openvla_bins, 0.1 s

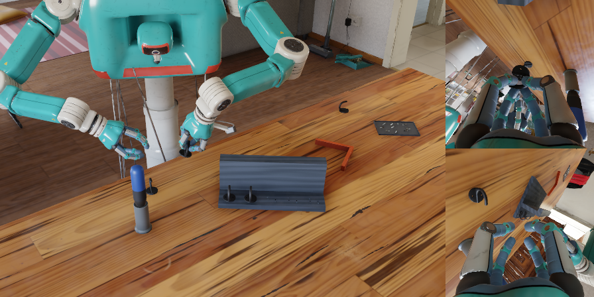R -233 1 1453, 81 46 36, 56 -43 -71, 27, tips 0 -20 123, 20 0 123, 0 20 123, -20 0 123. L -97 -11 1422, -38 58 73, 63 73 -25, 10, tips 0 13 122, 14 0 123, 0 -10 123, -10 0 123. Base. Camera 1702, 0 -84 -54

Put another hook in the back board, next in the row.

128 129 131 105 110 133 54 128 128 128 128 128 128 128 128 128 128 128 128 144 130 123 127 132 125 0 128 128 128 128 128 128 128 128 128 128 127 129 128 128 128
